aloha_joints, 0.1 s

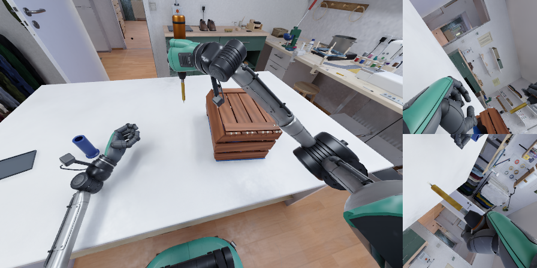R joints 61 35 -39 115 27 -53 -60, 645 -83 1088, 98 -18 -12, 16 98 -14, 0, tips 34 64 102, 20 39 66, 6 38 66, -10 34 62, -22 32 59. L joints 6 13 -4 101 112 -31 2, 548 103 880, 25 -95 20, -97 -26 0, 1, tips 17 -35 107, 18 -59 108, 7 -43 74, -10 -40 66, -21 -39 59. Torso joints 198. Base. Head -14 37. Camera 163 -21 1243, 65 -19 -74, -23 -97 4
[0.106, 0.234, -0.068, 1.761, 1.952, -0.545, 0.033, 0.01, 0.017, -0.035, 0.107, 0.018, -0.059, 0.108, 0.007, -0.043, 0.074, -0.010, -0.040, 0.066, -0.021, -0.039, 0.059, 1.062, 0.604, -0.682, 2.004, 0.470, -0.932, -1.040, 0.00, 0.034, 0.064, 0.102, 0.020, 0.039, 0.066, 0.006, 0.038, 0.066, -0.010, 0.034, 0.062, -0.022, 0.032, 0.059, 0.198, 0.000, 0.000, 0.000, -0.240, 0.652]

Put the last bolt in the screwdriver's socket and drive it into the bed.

[0.105, 0.234, -0.068, 1.762, 1.952, -0.544, 0.033, 0.01, 0.017, -0.035, 0.107, 0.018, -0.059, 0.108, 0.007, -0.043, 0.074, -0.010, -0.040, 0.066, -0.021, -0.039, 0.059, 1.044, 0.700, -0.625, 1.996, 0.540, -0.904, -1.057, 0.00, 0.034, 0.065, 0.102, 0.021, 0.047, 0.057, 0.005, 0.048, 0.059, -0.010, 0.044, 0.055, -0.022, 0.039, 0.048, 0.198, 0.000, 0.000, 0.000, -0.239, 0.651]
